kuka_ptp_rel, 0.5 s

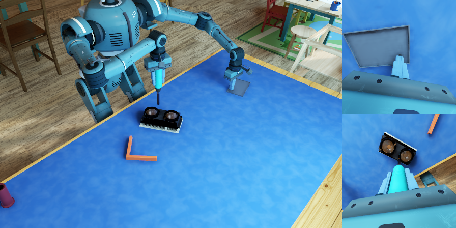R joints 89 23 -80 110 -88 100 -72, 379 -40 228, 1 0 -100, -36 -93 0, 34. L joints 60 57 -73 74 77 -77 -167, 500 414 20, 0 0 -100, -6 -100 0, 0. Torso joints 369. Base. Camera 1231 -883 1056, -51 56 -65, 73 68 2

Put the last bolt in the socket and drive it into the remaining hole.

R: GRIP(0.0)
L: PTP_REL {A1 0.45, A2 -0.36, A3 0.23, A4 -0.53, A5 0.01, A6 -0.58, A7 -0.26}
